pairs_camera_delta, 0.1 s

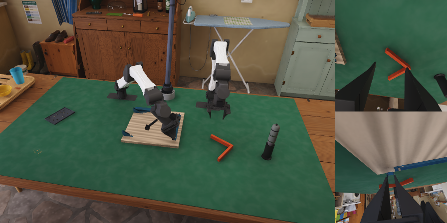R 29 131 1321, 66 67 35, 16 -57 80, 15. L 259 28 1337, -5 93 36, 99 10 -13, 63. Camera 916, 0 -82 -58

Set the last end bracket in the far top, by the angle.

R: position x=+0 y=+3 z=+2 rotation rx=+0.3 ry=-0.1 rz=+0.1 grip=-5 | L: position x=+0 y=+0 z=+0 rotation rx=+0.0 ry=+0.3 rz=+0.0 grip=-3
